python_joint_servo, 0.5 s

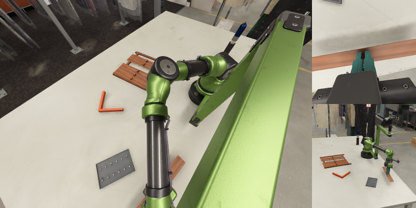R joints -59 71 75 75 -98 98 107, -44 520 56, 0 -1 -100, -14 -99 1, 7. Camera 19 448 528, 28 -38 -88, -80 -59 0
arm.servo_j([-1.026, 1.244, 1.317, 1.302, -1.708, 1.709, 1.863])
arm.gripper.move(0.007)

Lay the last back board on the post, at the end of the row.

arm.servo_j([-0.655, 1.175, 1.377, 1.627, -1.667, 1.636, 1.513])
arm.gripper.move(0.000)
